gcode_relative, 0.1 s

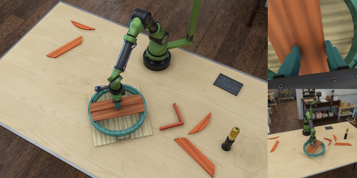R 279 -322 92, -4 -1 -100, -100 6 4, 52. Camera 1132 -463 1468, -54 15 -83, 28 96 -1

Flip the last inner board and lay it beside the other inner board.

G91 G1 X-0.3 Y0.6 Z-0.6 A0.3 B-0.5 C0.0 S38.7
